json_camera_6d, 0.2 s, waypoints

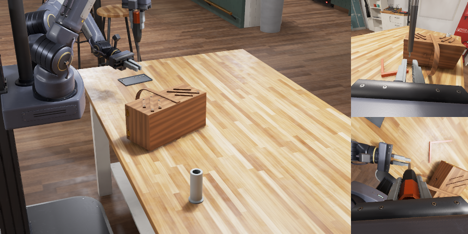R -157 -377 2045, 1 90 44, 93 15 -32, 32. L -164 -211 2130, 75 43 -50, -65 34 -68, 11. Base. Camera 1673, -1 -90 -44
{"right": {"position": [-0.157, -0.377, 2.045], "rotation": [0.358, -0.415, 0.837, 0.934, 0.153, -0.324], "gripper": 0.032}, "left": {"position": [-0.164, -0.211, 2.130], "rotation": [0.123, -0.838, -0.532, -0.646, 0.339, -0.684], "gripper": 0.011}, "base": [0.000, 0.000, 0.000]}

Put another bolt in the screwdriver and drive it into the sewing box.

{"right": {"position": [-0.157, -0.378, 2.044], "rotation": [0.358, -0.415, 0.837, 0.934, 0.153, -0.324], "gripper": 0.001}, "left": {"position": [-0.164, -0.211, 2.131], "rotation": [0.121, -0.837, -0.533, -0.646, 0.341, -0.682], "gripper": 0.011}, "base": [0.000, 0.000, 0.000]}
